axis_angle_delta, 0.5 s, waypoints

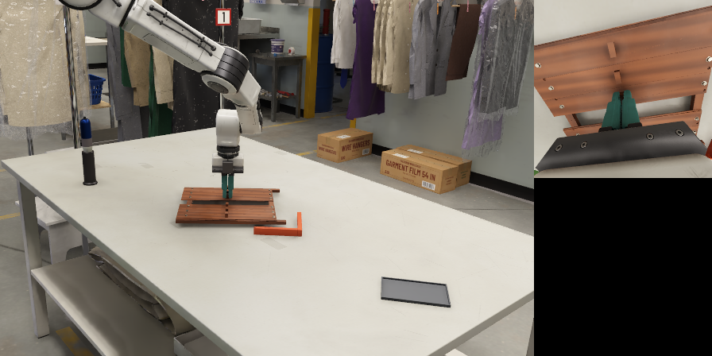R 791 97 38, -1 1 -100, 80 -60 -1, 7. Base. Camera -189 -1248 644, 61 72 -32, 77 -64 3

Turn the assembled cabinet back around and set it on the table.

position: 1.6 -2.6 0.0; rotation: -0.06 0.03 -1.00 4.9; gripper: 0.0
